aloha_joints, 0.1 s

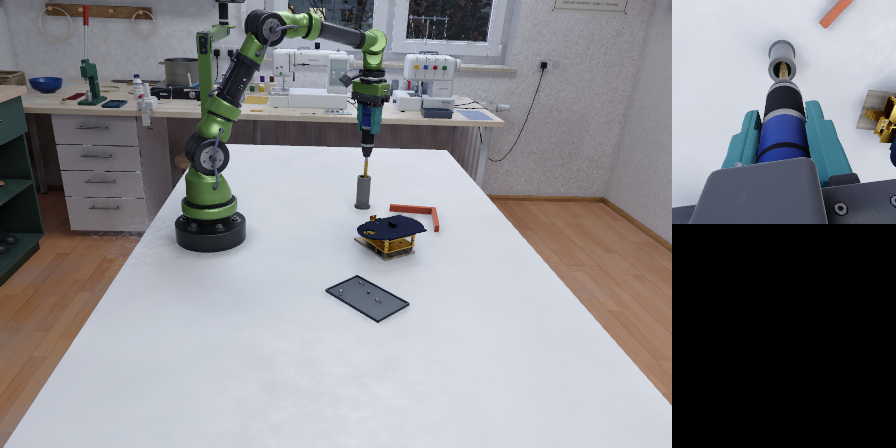R joints -25 23 5 79 -30 93 -41, 401 224 234, 1 0 -100, 70 -71 0, 35. Camera 222 -1189 571, 7 91 -41, 100 -5 4
[-0.444, 0.408, 0.092, 1.375, -0.521, 1.619, -0.724, 0.37]

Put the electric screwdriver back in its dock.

[-0.439, 0.423, 0.096, 1.457, -0.475, 1.494, -0.670, 0.00]
